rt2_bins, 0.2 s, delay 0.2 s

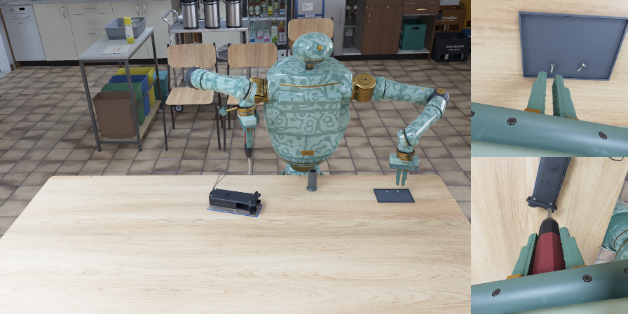R 472 -271 302, -1 2 -100, -97 -24 0, 30. L 380 362 50, 0 0 -100, -22 -98 0, 11. Base. Camera 1987 -254 1078, -87 -4 -48, -2 100 -4

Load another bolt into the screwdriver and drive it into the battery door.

0 128 128 128 128 128 128 255 131 126 117 130 128 129 230 128 128 128
